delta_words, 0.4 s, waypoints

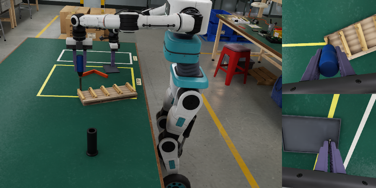R -151 709 1805, 0 100 0, -21 0 98, 6. L -286 564 1338, -1 100 0, 98 1 18, 35. Base. Camera 724, 3 46 89, 100 -7 0

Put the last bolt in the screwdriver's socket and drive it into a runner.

R left 1 tipaway 0 close 6 L down 4 tipaway 0 close 35 B500500500
